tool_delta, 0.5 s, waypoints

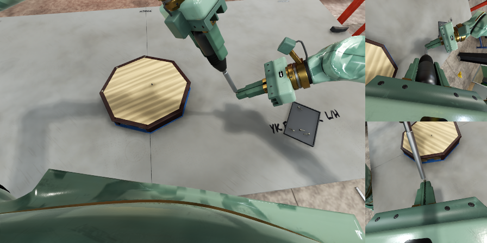R 171 367 264, -73 68 10, 14 0 99, 2. L 66 231 277, 56 82 -7, 56 -45 -70, 36. Base. Camera 488, 0 90 43, 100 0 0

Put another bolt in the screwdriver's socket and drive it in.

R506499500499500499498 L500501499500500500478 B500500500
